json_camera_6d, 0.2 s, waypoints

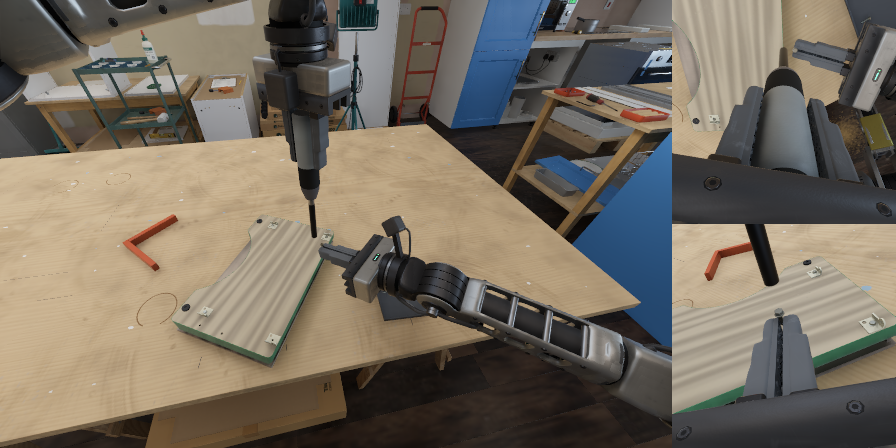R -17 52 491, -81 -20 55, 55 -56 62, 2. L -40 -99 376, 1 74 67, 83 37 -42, 32. Base. Head 4 42. Camera 476, 0 -74 -67
{"right": {"position": [-0.017, 0.052, 0.491], "rotation": [-0.183, -0.806, -0.563, 0.554, -0.558, 0.618], "gripper": 0.002}, "left": {"position": [-0.040, -0.099, 0.376], "rotation": [0.563, -0.559, 0.608, 0.826, 0.374, -0.421], "gripper": 0.032}, "base": [0.000, 0.000, 0.000], "head": [0.069, 0.732]}

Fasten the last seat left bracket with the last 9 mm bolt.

{"right": {"position": [-0.023, 0.049, 0.492], "rotation": [-0.184, -0.806, -0.563, 0.555, -0.558, 0.617], "gripper": 0.000}, "left": {"position": [-0.041, -0.100, 0.375], "rotation": [0.563, -0.560, 0.608, 0.826, 0.374, -0.421], "gripper": 0.000}, "base": [0.000, 0.000, 0.000], "head": [0.067, 0.733]}
